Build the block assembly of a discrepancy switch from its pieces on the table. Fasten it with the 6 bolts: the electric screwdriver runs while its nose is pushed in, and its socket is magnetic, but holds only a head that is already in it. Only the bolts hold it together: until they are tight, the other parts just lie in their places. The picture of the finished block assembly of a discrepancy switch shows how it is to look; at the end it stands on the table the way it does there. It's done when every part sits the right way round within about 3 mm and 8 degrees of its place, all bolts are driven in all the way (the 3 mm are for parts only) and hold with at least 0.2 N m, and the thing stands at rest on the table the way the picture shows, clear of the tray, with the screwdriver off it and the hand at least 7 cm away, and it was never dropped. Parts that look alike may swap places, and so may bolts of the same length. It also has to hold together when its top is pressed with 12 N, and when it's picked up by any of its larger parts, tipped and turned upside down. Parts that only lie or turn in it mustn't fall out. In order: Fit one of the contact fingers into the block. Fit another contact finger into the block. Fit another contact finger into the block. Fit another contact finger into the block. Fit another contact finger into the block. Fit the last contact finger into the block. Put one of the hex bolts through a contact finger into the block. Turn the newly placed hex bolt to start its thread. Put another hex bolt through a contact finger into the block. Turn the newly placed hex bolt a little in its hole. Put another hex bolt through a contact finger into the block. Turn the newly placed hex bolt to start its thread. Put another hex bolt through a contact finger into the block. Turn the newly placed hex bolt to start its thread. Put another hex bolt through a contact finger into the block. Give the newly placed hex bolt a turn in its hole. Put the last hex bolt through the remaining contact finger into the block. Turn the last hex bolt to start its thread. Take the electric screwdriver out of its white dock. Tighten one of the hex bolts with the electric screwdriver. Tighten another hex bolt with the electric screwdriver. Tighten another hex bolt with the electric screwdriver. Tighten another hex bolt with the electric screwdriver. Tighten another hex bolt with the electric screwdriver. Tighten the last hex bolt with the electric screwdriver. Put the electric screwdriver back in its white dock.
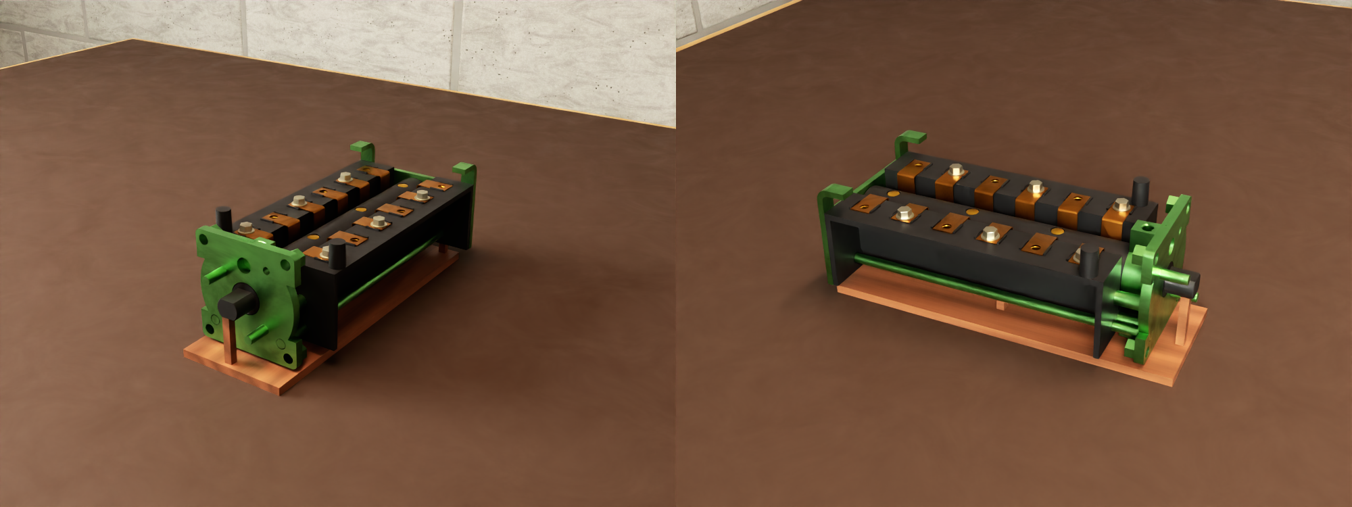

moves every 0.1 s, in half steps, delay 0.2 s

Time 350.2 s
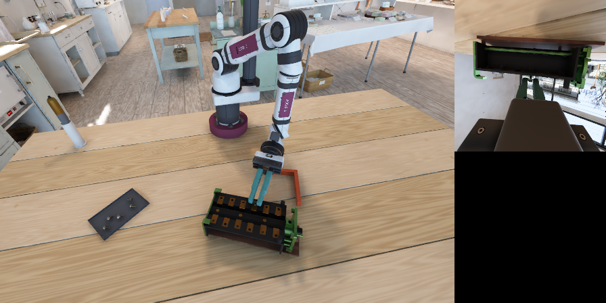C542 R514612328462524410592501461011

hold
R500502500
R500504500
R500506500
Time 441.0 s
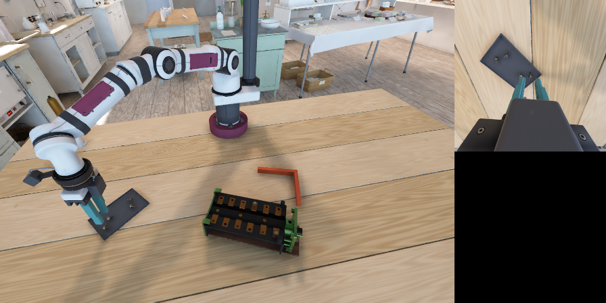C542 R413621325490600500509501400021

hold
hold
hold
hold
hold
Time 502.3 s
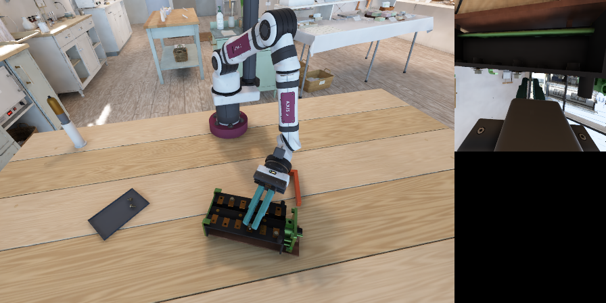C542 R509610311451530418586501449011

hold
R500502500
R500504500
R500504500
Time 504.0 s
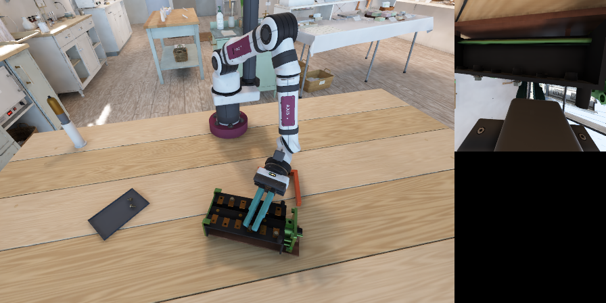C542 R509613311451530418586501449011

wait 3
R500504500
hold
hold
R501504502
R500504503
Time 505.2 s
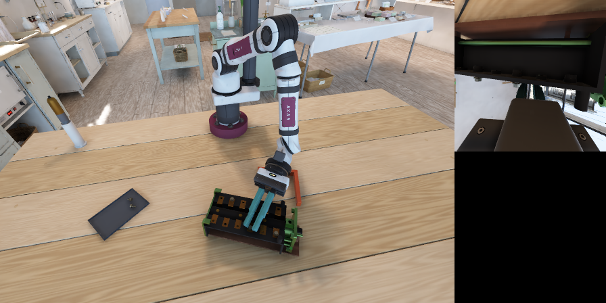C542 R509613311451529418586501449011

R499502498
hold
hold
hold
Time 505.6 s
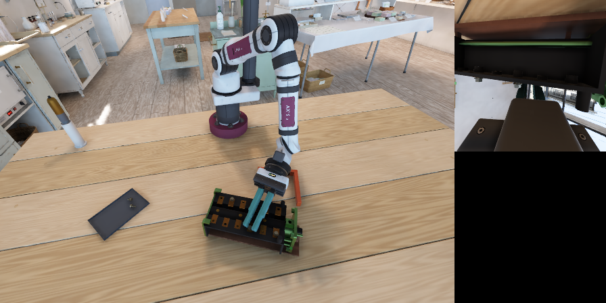C542 R509613312451530418586502449011

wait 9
R500500500
R500500500500500500514
R500500500500500500504
R500498500
R500492500
R500488500502500499503
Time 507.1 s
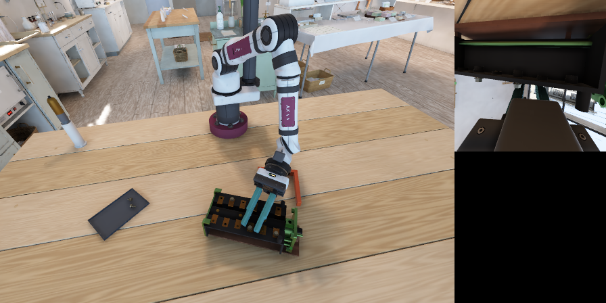C542 R509613312451530418586502449020

R500486500503500498500
R500488500506500495500
R500492500516500491500
R498496501527500486500
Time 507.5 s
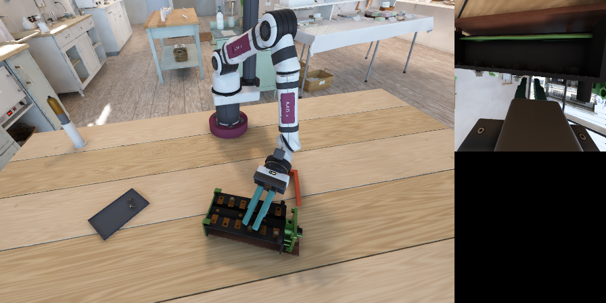C542 R509611312452532419586502449018

R500498503535502480500
R500498503540502476500
R502498503543500474500
R502498503544500476500
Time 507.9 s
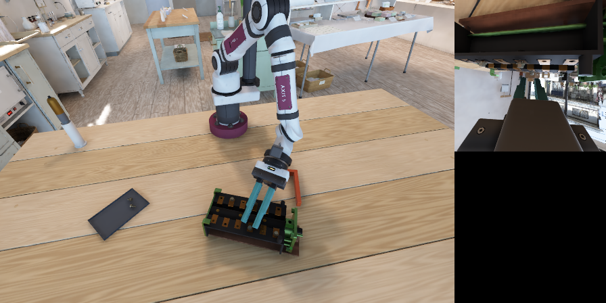C542 R509610312456554428586502449018

R501498502542500477500
R501498502541500475500
R500500503543500474500
R502500503543500474500
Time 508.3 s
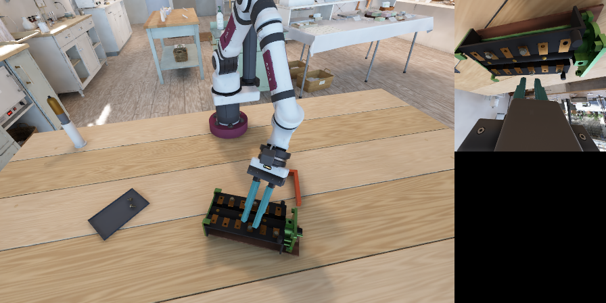C542 R509610312469581450586502449018

R504502505543500474500
R505502504541498475500
R505502504538498477500
R502502503530500481500
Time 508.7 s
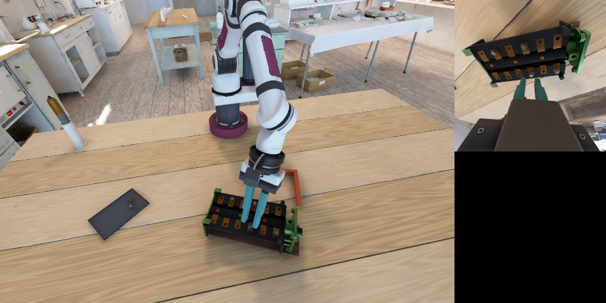C542 R509610313486597479586501450018

R501504502522500486500
R501506502514500492500
hold
hold
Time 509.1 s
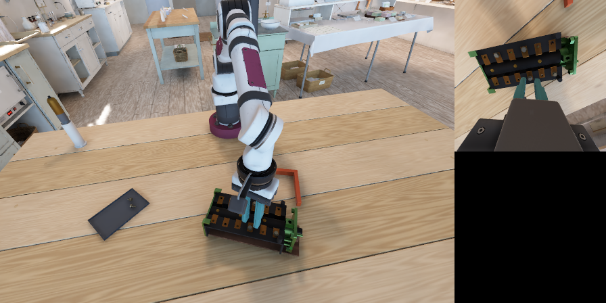C542 R510611313499600500587501450018

hold
hold
hold
hold
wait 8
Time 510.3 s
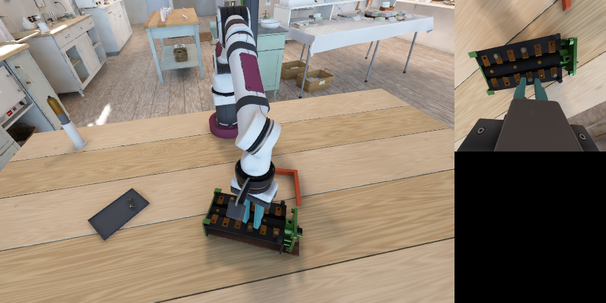C542 R510611313500600501587501450018

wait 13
R499502498500496500503
R498506497500492500500
R496510495500492500495
R498514497500492500500
R499514498500494500500
R499512498500496500500
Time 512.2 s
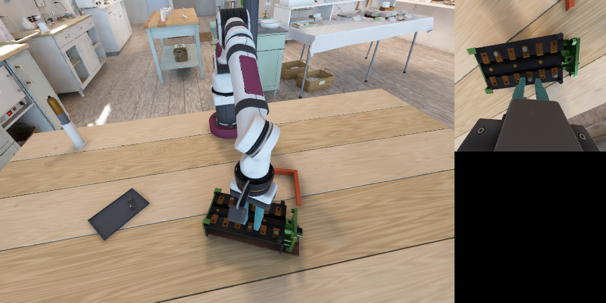C542 R510613312499600501589501455017

R499508498
R500504500
R500502500
hold
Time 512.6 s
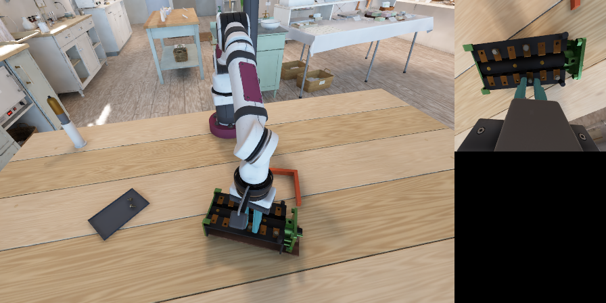C542 R510615312499600501590501457015

R500502500500500500494
hold
R500500500
hold
R500500500500500500497
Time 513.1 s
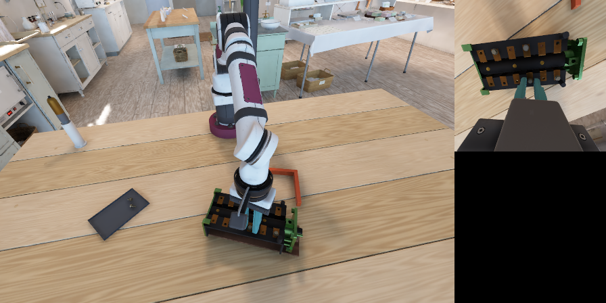C542 R510615312500600501590501457009

hold
hold
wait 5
R500500500500530500500
R500502500500574500500
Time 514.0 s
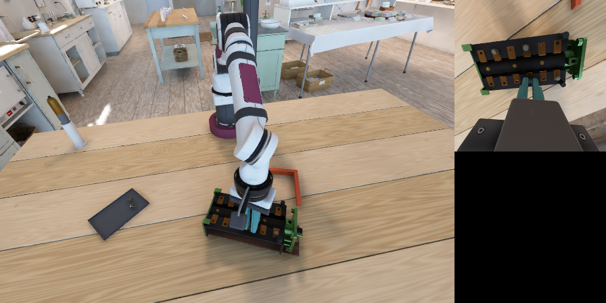C542 R510615312500600501590501457008

R500502500500600500500
R500502500500608500500
R500502500500610500500
R500502500498610501500
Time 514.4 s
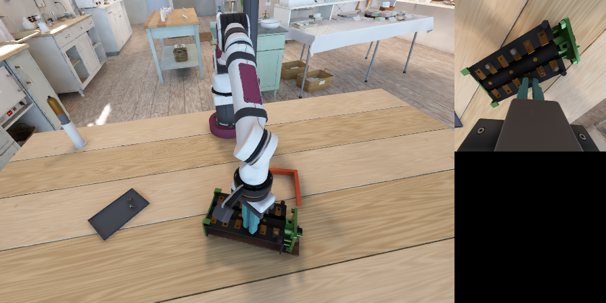C542 R510615313500600501552501415008

R500502500498610501500
R500502500499610498500
R500502500499608498500
R500502500500608500500
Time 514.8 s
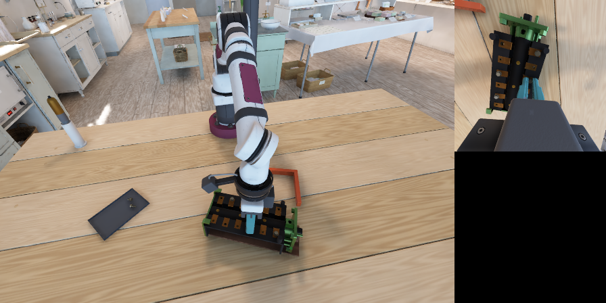C542 R510615314500600500470500404008

R500502500500610500500
R500502500500610500500
R500502500500608500500
R500502500500608500500
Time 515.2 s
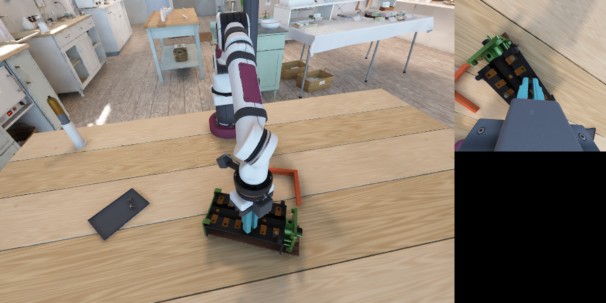C542 R512615314501600500409500458008

R500502500500610500500
R500502500499610498500
R500502500499608498500
R500502500500608500500
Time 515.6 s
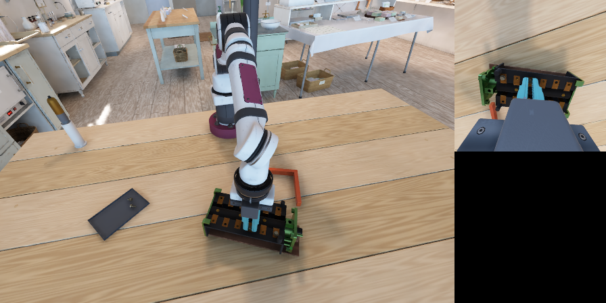C542 R512615313500600500408500540008

R500502500500610500500
R500502500500610500500
R500502500500610500500
R500502500500610500500
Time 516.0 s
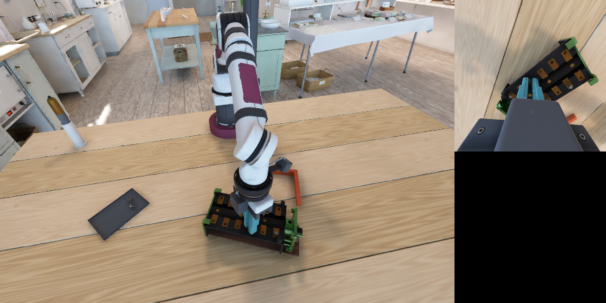C542 R512615312500600499468501595008

R500502500500610500500
R500502500500610500500
R500502500498610501500
R500502500498608501500
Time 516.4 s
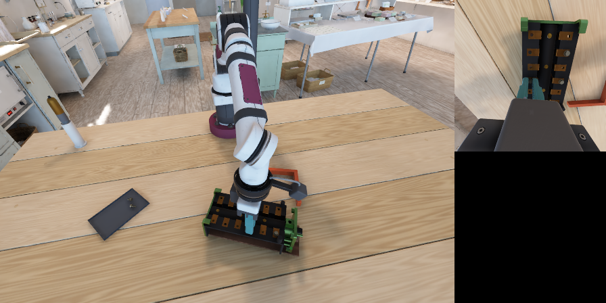C542 R511615311499600500549500587008

R500502500499608498500
R500502500499608498500
R500500500500580500500
R500498500500536500500
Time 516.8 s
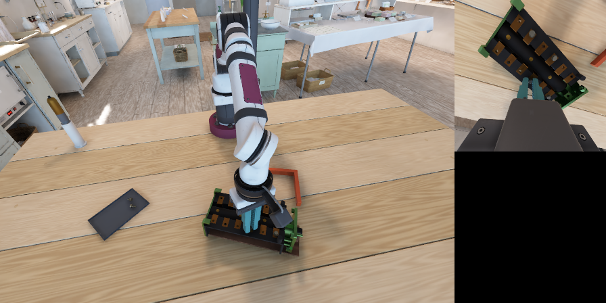C542 R510616311500600500598500522008

hold
R500496500
hold
hold
